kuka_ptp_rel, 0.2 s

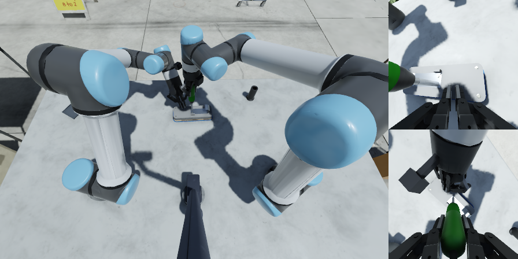R joints 34 11 99 112 90 -13, 448 1 203, 2 1 -100, 73 -68 1, 31. L joints 16 27 99 98 64 9, 469 54 69, -53 -31 -79, -9 95 -31, 7. Camera -96 -1 845, 46 -1 -89, -2 -100 0

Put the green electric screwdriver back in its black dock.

R: GRIP(21.4)
L: GRIP(8.4)
